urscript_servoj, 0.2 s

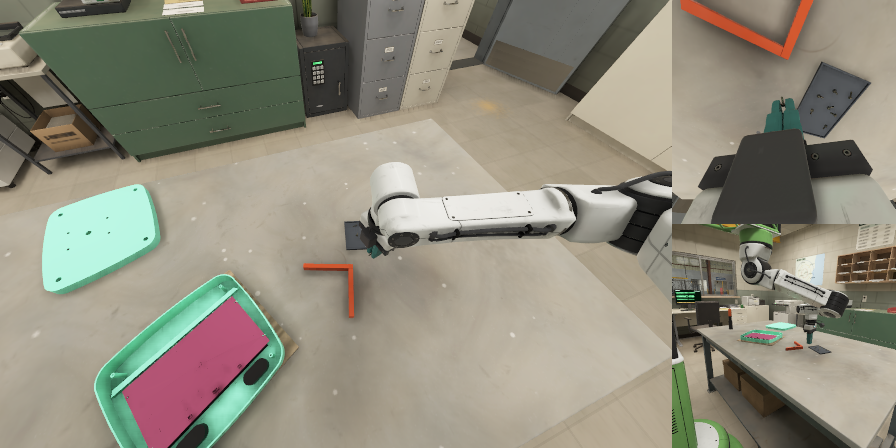R joints 61 71 -113 127 61 -84 -33, 727 -12 828, 0 0 -100, 97 23 0, 6. Torso joints 436. Base. Head -20 56. Camera 509 171 1345, 52 -19 -83, -34 -94 0
servoj([1.0683, 1.2441, -1.9693, 2.2098, 1.0697, -1.4685, -0.5683])
rq_move(239)
set_torso([0.436])
set_base([0.000, 0.000, 0.0000])
set_head([-0.3465, 0.9788])

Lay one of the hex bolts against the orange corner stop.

servoj([1.0740, 1.1598, -1.9820, 2.2686, 0.9969, -1.5483, -0.2353])
rq_move(255)
